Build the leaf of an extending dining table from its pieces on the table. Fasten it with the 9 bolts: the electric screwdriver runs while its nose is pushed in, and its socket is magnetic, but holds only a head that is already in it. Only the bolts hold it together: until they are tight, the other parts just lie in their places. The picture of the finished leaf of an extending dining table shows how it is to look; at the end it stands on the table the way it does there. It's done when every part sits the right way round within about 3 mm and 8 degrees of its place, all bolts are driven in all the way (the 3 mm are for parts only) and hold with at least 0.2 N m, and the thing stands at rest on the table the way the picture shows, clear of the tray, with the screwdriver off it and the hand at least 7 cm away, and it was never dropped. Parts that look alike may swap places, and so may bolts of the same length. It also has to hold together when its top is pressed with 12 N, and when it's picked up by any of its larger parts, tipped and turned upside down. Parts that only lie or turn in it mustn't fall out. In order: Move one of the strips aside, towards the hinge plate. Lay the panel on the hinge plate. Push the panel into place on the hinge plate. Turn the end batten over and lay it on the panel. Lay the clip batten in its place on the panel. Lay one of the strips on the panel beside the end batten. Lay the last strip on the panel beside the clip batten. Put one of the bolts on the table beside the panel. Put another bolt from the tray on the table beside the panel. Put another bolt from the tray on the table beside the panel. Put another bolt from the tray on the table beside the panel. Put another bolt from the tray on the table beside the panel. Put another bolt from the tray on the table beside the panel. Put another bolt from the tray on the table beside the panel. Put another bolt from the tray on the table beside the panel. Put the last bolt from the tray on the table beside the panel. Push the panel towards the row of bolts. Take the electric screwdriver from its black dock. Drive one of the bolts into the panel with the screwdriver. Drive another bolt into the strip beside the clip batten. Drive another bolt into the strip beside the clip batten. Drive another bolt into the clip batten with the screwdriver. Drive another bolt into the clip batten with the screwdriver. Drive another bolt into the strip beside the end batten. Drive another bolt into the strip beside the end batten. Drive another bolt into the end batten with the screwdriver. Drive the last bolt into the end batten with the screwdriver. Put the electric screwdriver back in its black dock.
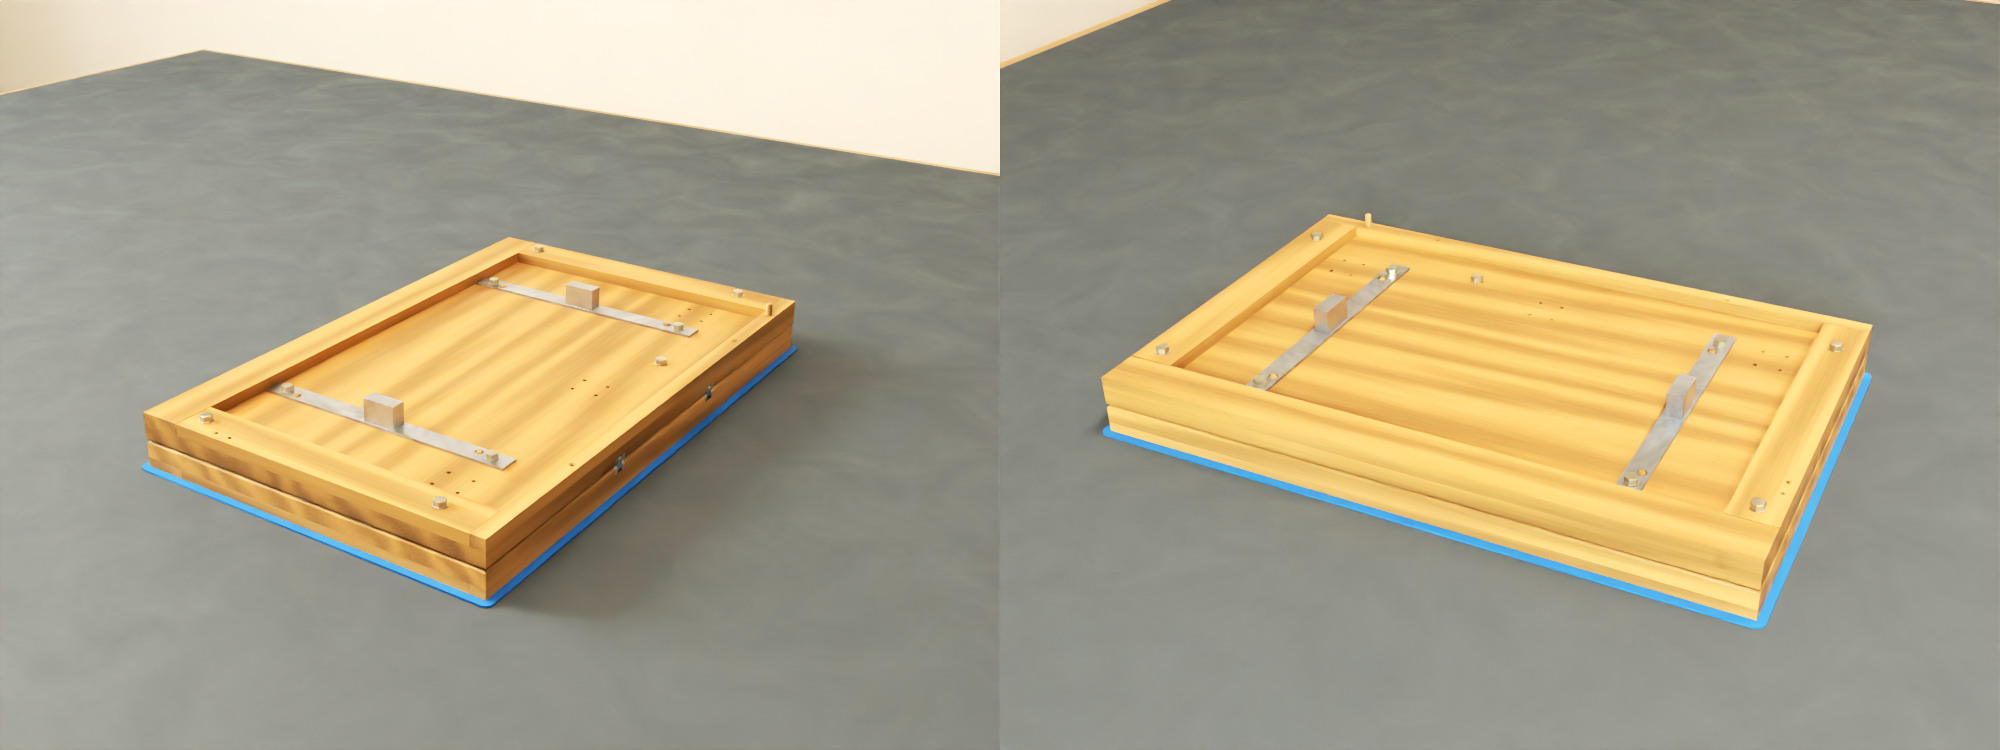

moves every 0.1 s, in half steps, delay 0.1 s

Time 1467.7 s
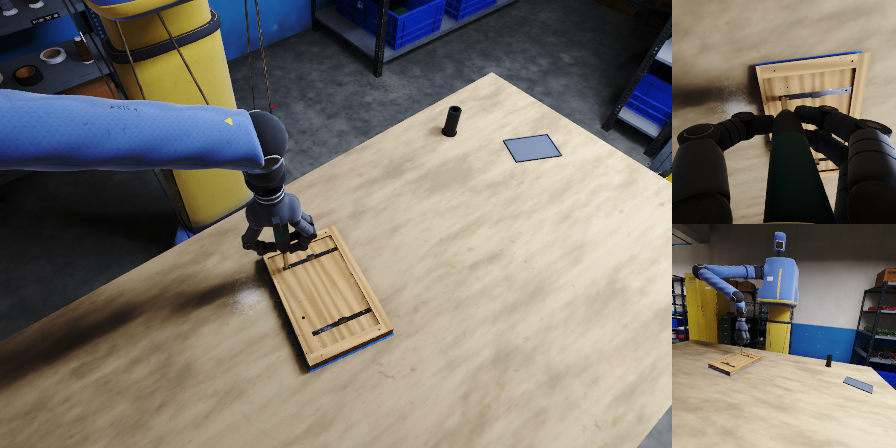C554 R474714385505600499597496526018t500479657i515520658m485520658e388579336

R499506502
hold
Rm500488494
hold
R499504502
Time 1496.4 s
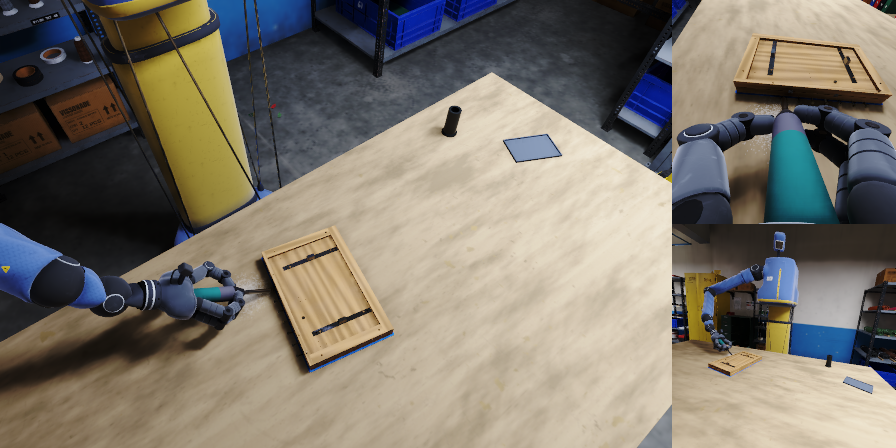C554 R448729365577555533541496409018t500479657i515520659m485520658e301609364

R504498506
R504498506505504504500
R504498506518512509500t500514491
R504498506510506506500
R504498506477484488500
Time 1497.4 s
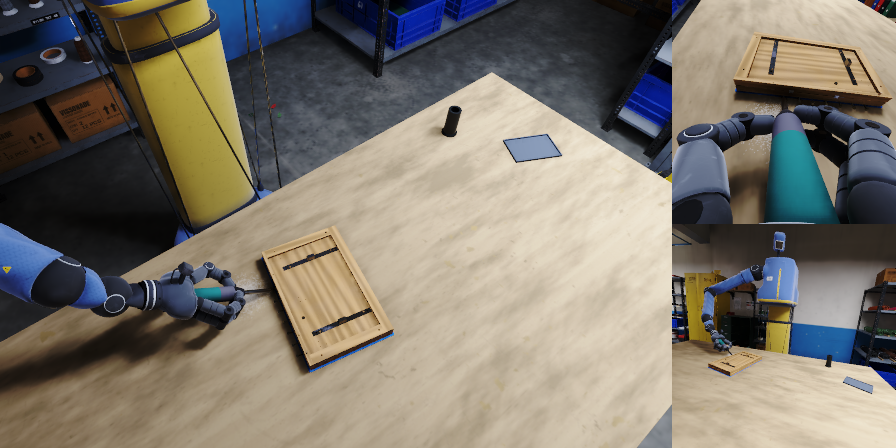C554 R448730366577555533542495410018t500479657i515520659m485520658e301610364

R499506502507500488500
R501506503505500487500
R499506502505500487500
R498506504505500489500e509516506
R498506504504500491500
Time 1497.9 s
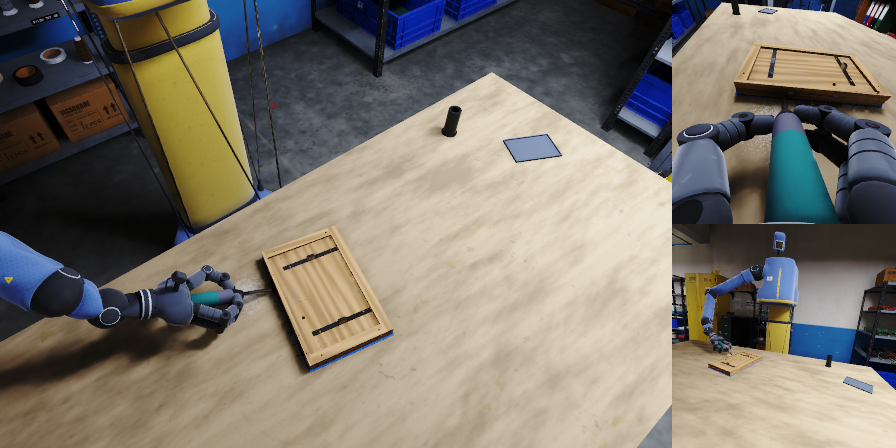C554 R447732365582544536542496409018t500479657i515520659m485520658e301614367

R501502503503500493500
hold
R501496503
hold
R496494500
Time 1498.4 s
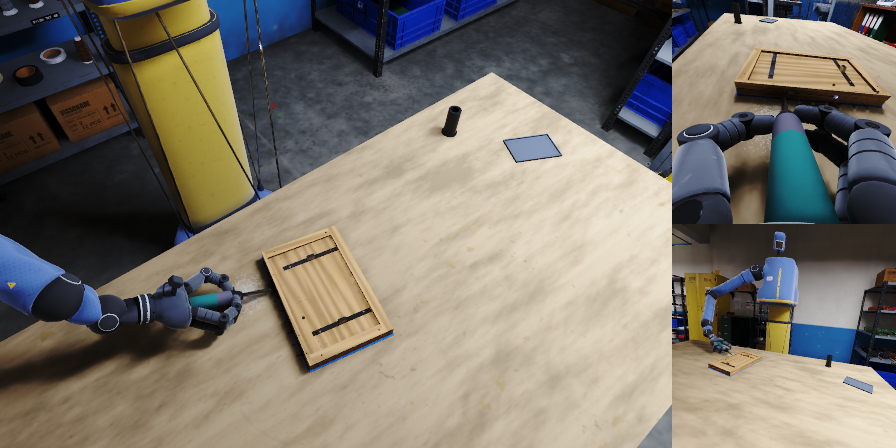C554 R447732365584540537541496409018t500479657i515520659m485520658e302615368

R486492497
R481492494
R479494494
R481494494
R487496495
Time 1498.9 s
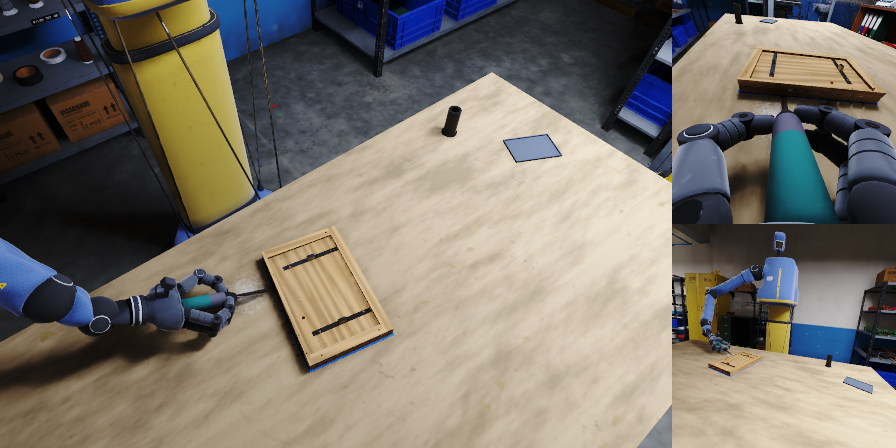C554 R443732363584540537541496409018t500479657i515520659m485520658e300614368

R492496499
hold
hold
hold
hold
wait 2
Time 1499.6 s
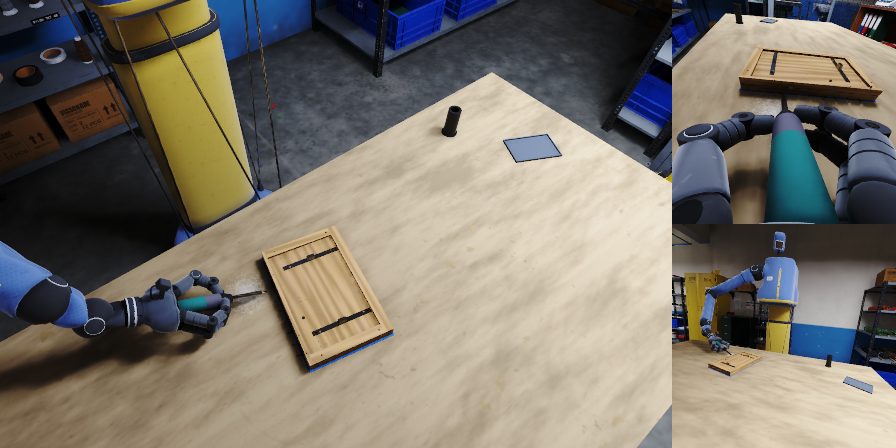C554 R442731363584540537542496409018t500479657i515520659m485520658e299613368

hold
hold
hold
hold
hold
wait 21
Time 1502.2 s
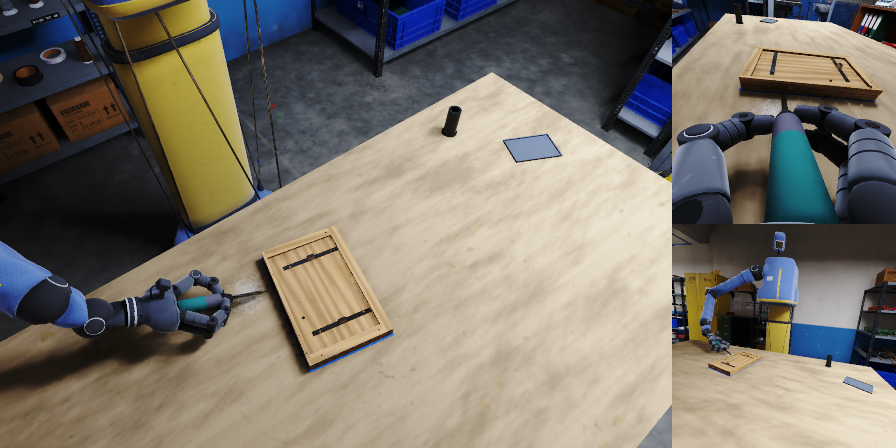C554 R442731363584540537542496409018t500479657i515520659m485520658e299613368

hold
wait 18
R502490501499498502500
R506482500496494505500i500490495
R515468495491484511500
R525454493486474518500
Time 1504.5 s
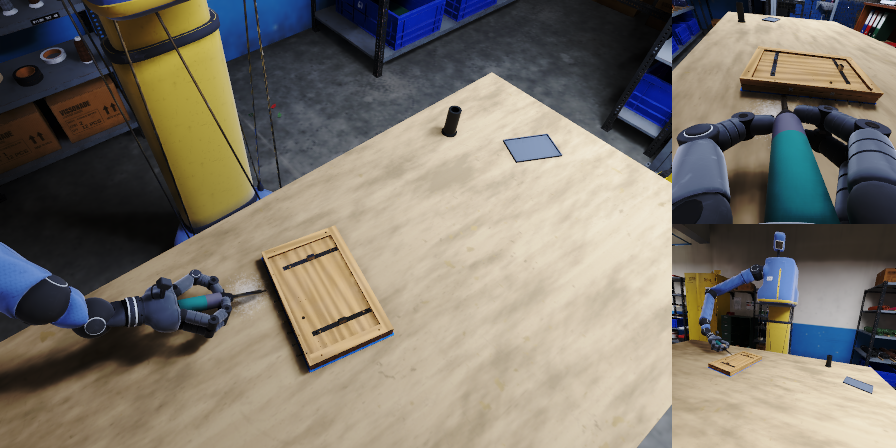C554 R442730363582543538544495411018t500479657i515520659m485520658e299612367

R530448491485468522500t500514492
R529450492485466522500
R533450494482464523500
R544448503479462524500
R559448515478458523500
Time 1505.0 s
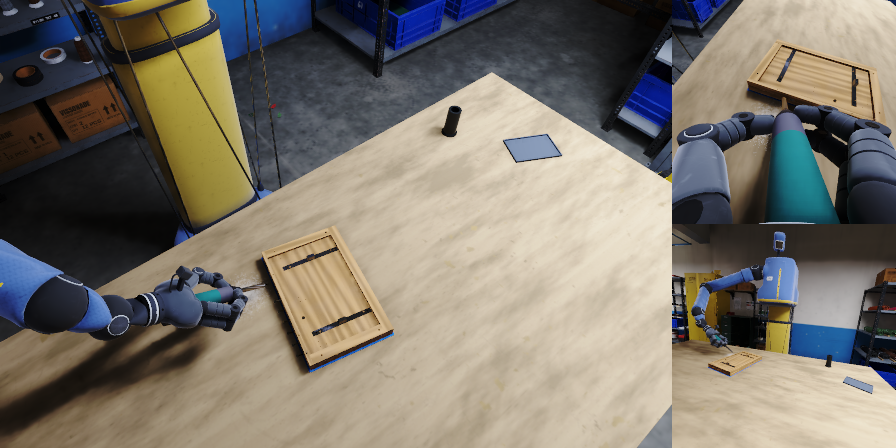C554 R450719361560562551568494427018t500479657i515520659m485520658e311601354

R574450530473456524500
R583450540469454522500
R586454548468454520500
R587462552467454517500e656468462
R587468557466456514500
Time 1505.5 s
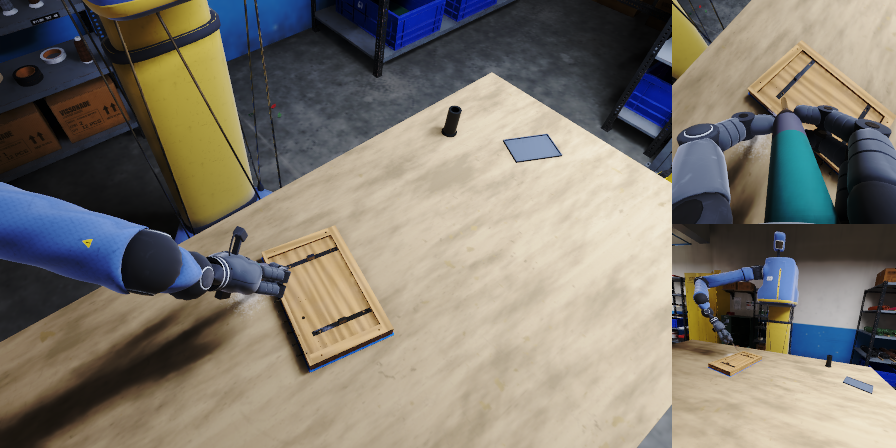C554 R468708369528582550591493459018t500479657i515520659m485520658e341594341

R586474559467458512500
R582478564467458508500e654476493
R582480568465456505500
R575486565464456503500
R569494565463454500500e638478517
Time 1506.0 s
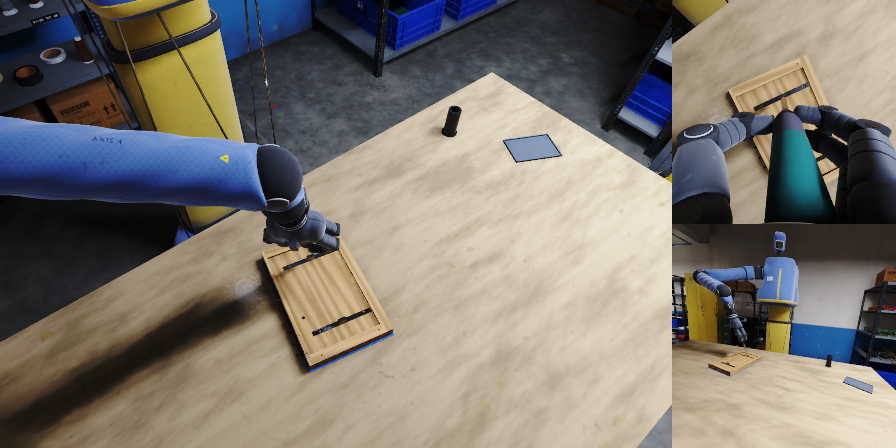C554 R489704384506595530600494498018t500479657i515520659m485520658e380588338

R557500562463454496500
R552504558464454494500
R536510545470464494500
R523512529480478496500
R509512515490490498500
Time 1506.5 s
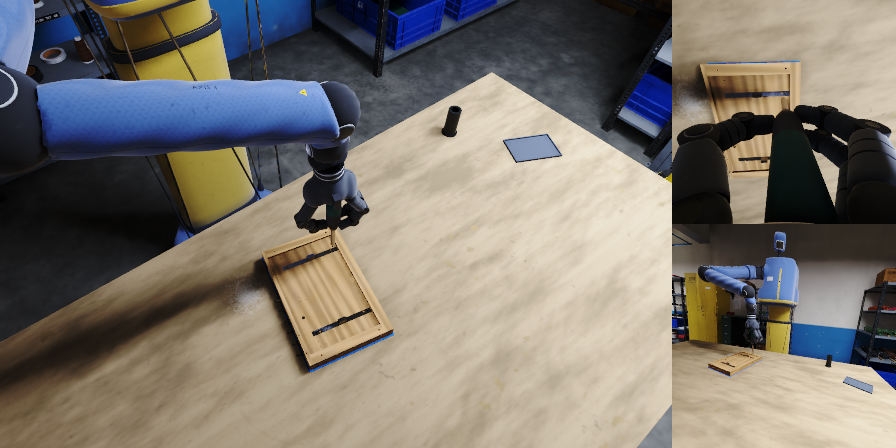C554 R502706397503600503593496536018t500479657i515520659m485520658e410584343

R502510505
hold
hold
hold
hold
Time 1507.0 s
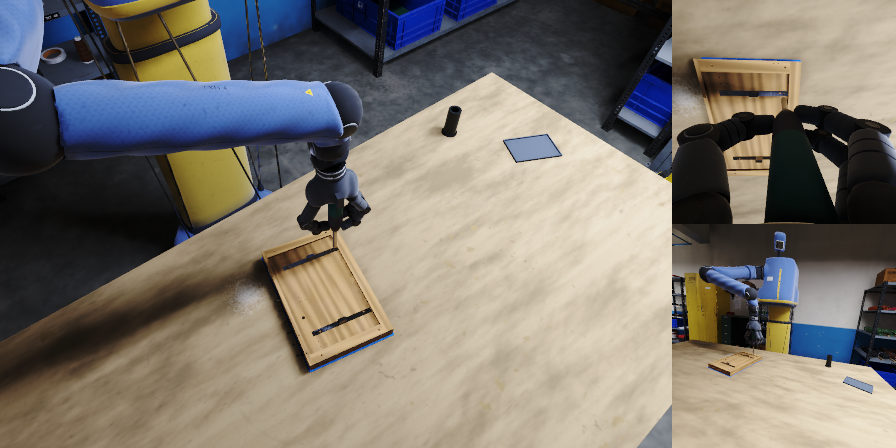C554 R503709397504600501592496539018t500479657i515520659m485520658e413585345

hold
hold
hold
hold
hold
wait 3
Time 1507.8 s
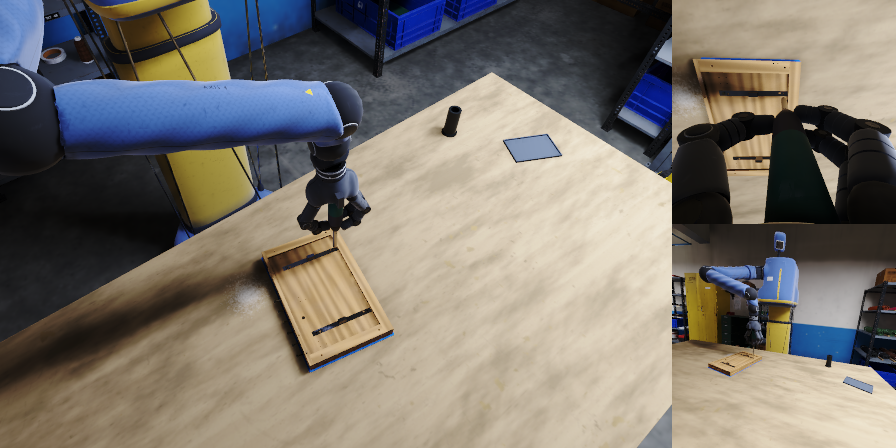C554 R503709397504600501592496538018t500479657i515520659m485520658e413585345

hold
hold
hold
hold
hold
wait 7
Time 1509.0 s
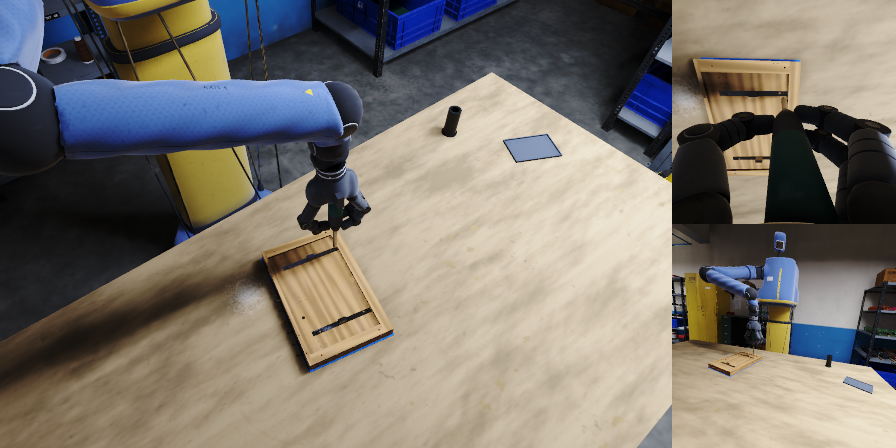C554 R503709398504600501592496538018t500479657i515520659m485520658e413585345

hold
hold
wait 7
R498500506
R497504507e500500500
R496504509
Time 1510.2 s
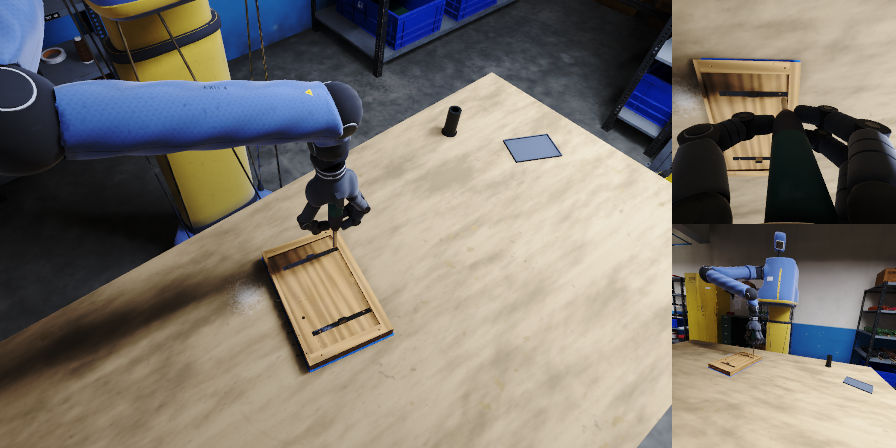C554 R502710398504600501592496538018t500479657i515520659m485520658e413586345

R499502508
R500504504
R502506501
R502504501
R499496502
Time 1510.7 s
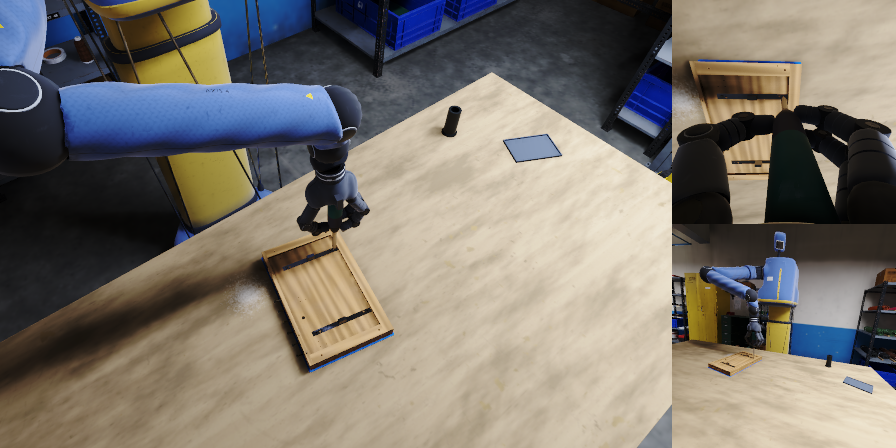C554 R503711398504600501592496538018t500479657i515520659m485520658e414586345

hold
hold
R501496503
hold
hold
